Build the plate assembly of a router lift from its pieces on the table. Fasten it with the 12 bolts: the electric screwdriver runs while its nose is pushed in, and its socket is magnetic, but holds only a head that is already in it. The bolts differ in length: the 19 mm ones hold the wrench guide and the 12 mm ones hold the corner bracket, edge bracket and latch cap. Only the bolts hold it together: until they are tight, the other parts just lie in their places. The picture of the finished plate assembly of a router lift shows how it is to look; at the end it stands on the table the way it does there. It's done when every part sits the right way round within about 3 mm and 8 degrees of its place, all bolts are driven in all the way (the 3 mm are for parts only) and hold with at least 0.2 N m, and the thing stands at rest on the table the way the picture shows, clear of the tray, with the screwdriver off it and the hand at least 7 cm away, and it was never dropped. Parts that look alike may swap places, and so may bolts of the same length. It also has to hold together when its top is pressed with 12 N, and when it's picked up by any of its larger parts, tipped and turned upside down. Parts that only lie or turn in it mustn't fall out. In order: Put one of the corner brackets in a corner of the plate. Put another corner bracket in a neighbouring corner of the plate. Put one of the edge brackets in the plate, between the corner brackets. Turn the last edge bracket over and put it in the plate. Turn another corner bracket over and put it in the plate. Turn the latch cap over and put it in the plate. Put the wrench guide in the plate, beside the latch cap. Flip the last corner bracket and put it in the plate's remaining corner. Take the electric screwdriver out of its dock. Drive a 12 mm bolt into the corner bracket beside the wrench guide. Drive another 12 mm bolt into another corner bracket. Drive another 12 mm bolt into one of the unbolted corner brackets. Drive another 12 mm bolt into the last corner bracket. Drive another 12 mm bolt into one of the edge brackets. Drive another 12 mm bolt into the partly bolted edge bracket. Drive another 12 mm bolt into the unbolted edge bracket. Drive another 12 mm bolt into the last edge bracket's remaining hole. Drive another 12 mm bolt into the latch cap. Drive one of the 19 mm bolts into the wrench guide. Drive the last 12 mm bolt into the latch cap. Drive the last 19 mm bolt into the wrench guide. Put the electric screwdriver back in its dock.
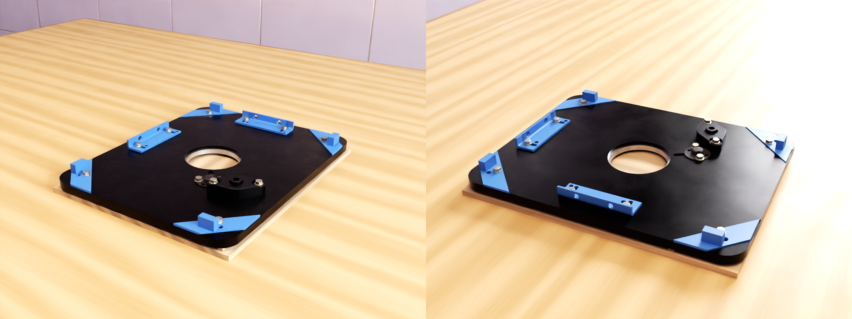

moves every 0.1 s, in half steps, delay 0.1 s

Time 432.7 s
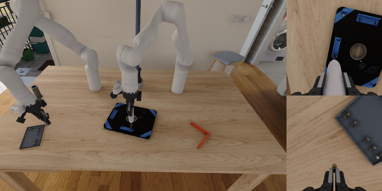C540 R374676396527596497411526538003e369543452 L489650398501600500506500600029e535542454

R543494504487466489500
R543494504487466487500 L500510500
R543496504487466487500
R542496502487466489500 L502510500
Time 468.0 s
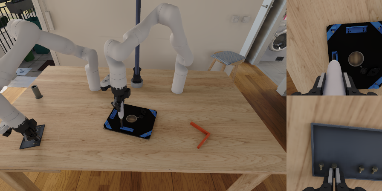C540 R360691381518598506465500594003e372562429 L475647402500600500532500595029e530545453

L500502498
hold
L500502500
L500504500
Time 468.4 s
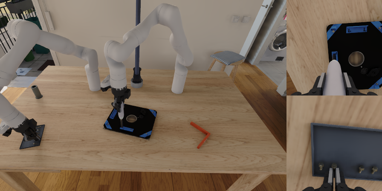C540 R360691381518598506465500594003e372561429 L475648402500600500532500595029e530545453

L500504500
L500502500
L500500502
hold
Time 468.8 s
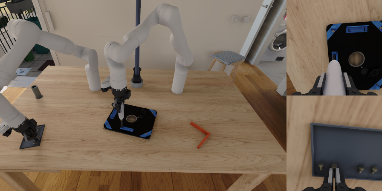C540 R360691381518598506465500594003e372561429 L475649402500600500532500595029e530545453

hold
hold
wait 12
R498492502 L500500500
R498478502 L500504500
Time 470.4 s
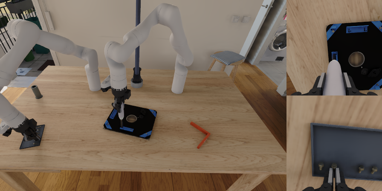C540 R360691381518598506465500594003e372561429 L475649402500600500532500595029e530545453

R500454500498496500500 L500506500
R510436503496488496500 L500508500
R521442508495478492500 L500508502
R530466515493470491500 L500510500
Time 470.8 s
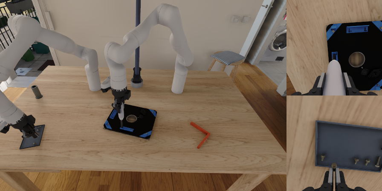C540 R361683381518598506461502592003e373557433 L475649402500600500532500595029e530545453

R536490517491466487500 L500512500
R536496517489466487500
R534494517489466487500 L500510502
R538496516489466487500
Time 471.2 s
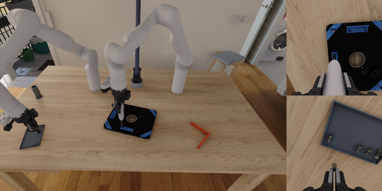C540 R368679384525597504441511580003e371553438 L475650402500600500532500595029e530545453

R536494517489466489500
R538494518487466489500 L500510500
R538494518487466487500
R536494519487468487500
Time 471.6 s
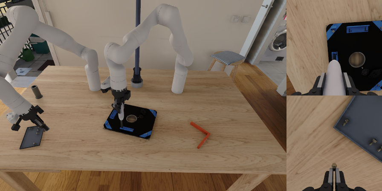C540 R375677388531595503424523562003e368550443 L475650402500600500532500595029e529545453

R536492517487468487500
R536492517485468489500 L500512500
R538494516483466490500
R536496517483468490500 L500514502
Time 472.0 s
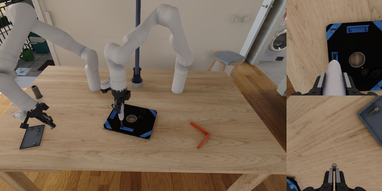C540 R383676392538592502415534539003e364549447 L475650402500600500532500595029e529545453

R536496517483468488500
R536496519483468488500 L498512500
R538496518483468490500e470506523 L498512500e490504503
R538496516481470490500
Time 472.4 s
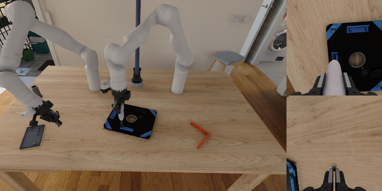C540 R391675395545589501411545513003e360549451 L475650402500600500532500595029e529546453

R536494517481470490500
R538496518481470488500 L498512502
R538496520479470490500
R536496519479470490500
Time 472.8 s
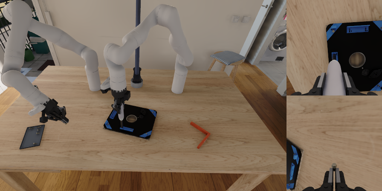C540 R399674399551586499415551486003e354550456 L475651402500600500532500595029e528546453

R536494517479470490500 L500512502
R536494517479470490500
R536494517477470490500 L500514502
R536494515477472490500 L500514500
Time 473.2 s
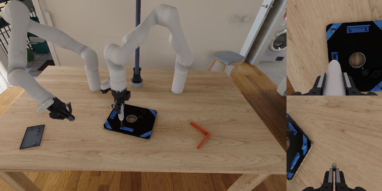C540 R408673403558582498426551457003e347553460 L475651402500600500532500595029e528546453

R536494515477472490500
R536494517475472490500
R536496517475474490500
R534496515475474490500
